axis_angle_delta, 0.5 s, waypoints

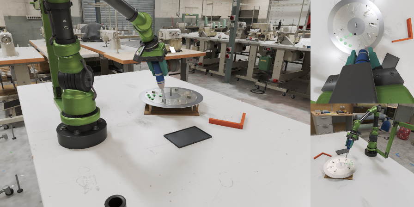R 336 13 196, 46 16 -87, 52 -84 12, 38. Camera -172 -743 401, 51 79 -35, 84 -54 1

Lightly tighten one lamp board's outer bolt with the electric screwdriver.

position: 3.0 0.2 0.4; rotation: -0.04 1.00 0.01 11.4; gripper: 0.0
